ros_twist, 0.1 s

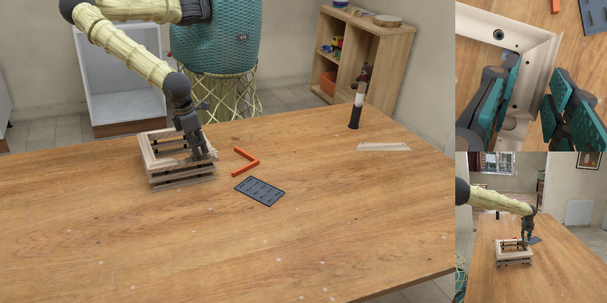R 704 -444 140, 3 26 -97, 99 -12 0, 32. Base. Camera 1705 -862 816, -74 39 -54, 46 89 1

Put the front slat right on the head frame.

twist: {linear: {x: 0.000, y: 0.001, z: -0.022}, angular: {x: 0.00, y: 0.00, z: 0.00}}
gripper: {position: 0.030}
cmd_vel: {linear: {x: 0.000, y: 0.000}, angular: {z: 0.00}}
